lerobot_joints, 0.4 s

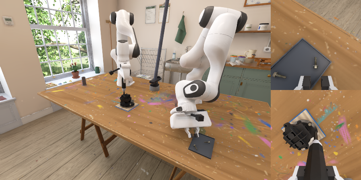R joints 12 -4 28 147 4 37 76, 401 -70 952, 0 0 -100, -62 -78 0, 30. L joints -43 28 29 137 -135 37 -32, 555 482 811, 55 45 -71, 64 -77 0, 16. Camera 1137 532 1252, -77 -52 -37, -56 83 0
{"right_j1.pos": 12.4, "right_j2.pos": -4.3, "right_j3.pos": 28.4, "right_j4.pos": 146.7, "right_j5.pos": 3.5, "right_j6.pos": 37.0, "right_j7.pos": 76.3, "right_grip.pos": 37, "left_j1.pos": -42.9, "left_j2.pos": 27.7, "left_j3.pos": 28.9, "left_j4.pos": 137.1, "left_j5.pos": -135.4, "left_j6.pos": 36.8, "left_j7.pos": -31.5, "left_grip.pos": 20}

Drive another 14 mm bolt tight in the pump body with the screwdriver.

{"right_j1.pos": 12.3, "right_j2.pos": -3.7, "right_j3.pos": 28.4, "right_j4.pos": 147.1, "right_j5.pos": 3.4, "right_j6.pos": 36.1, "right_j7.pos": 76.4, "right_grip.pos": 0, "left_j1.pos": -42.9, "left_j2.pos": 27.7, "left_j3.pos": 28.9, "left_j4.pos": 137.1, "left_j5.pos": -135.4, "left_j6.pos": 36.8, "left_j7.pos": -31.5, "left_grip.pos": 20}
